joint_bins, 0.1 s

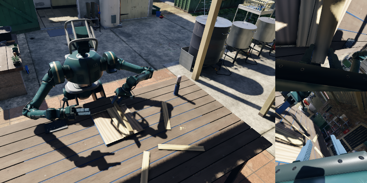R joints 39 46 -23 104 120 -48 -109, 515 -131 245, 34 94 0, 47 -17 87, 54. L joints 76 50 -65 113 110 -83 65, 391 108 136, -13 -52 -84, 10 -85 51, 39. Torso joints 252. Base. Camera 1412 -339 1104, -67 41 -61, 48 87 6

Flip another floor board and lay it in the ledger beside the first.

128 128 128 128 128 128 128 124 127 132 122 137 113 124 130 70 128 128 128 128
